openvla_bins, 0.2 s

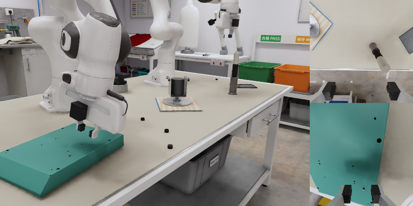R -174 69 661, -23 91 34, 84 36 -40, 30. L 370 -349 1326, -2 96 27, 63 -20 75, 80. Camera 345, 2 -96 -28

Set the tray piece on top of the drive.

139 118 159 116 130 117 96 149 124 158 128 127 128 255
